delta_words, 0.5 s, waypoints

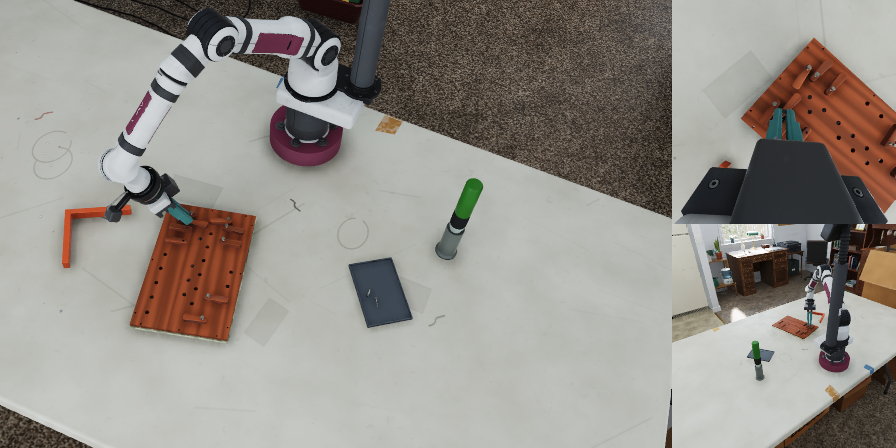R -184 1207 840, 39 90 21, 50 -1 -87, 5. Camera 1255, 9 82 57, 99 -11 0

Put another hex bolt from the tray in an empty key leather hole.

R down 6 tipaway 0 close 5
